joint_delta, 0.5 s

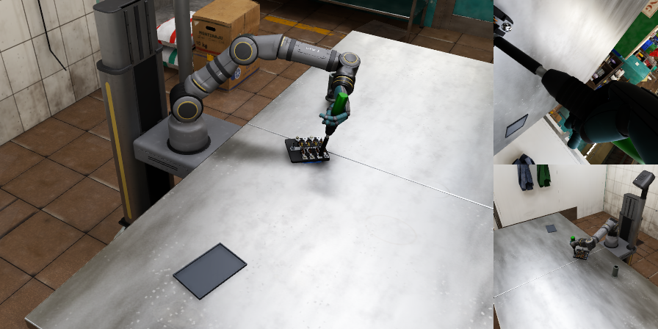R joints -42 40 -27 62 -54 89 4, 531 19 154, -38 -90 -20, 91 -32 -27, 0, tips 12 51 97, 18 42 99, 3 27 97. Torso joints 309. Base. Camera 994 -1151 949, -41 68 -61, 85 53 1

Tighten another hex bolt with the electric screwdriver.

R500500501506502496506500t504514492i499493497m500499500 B500500500
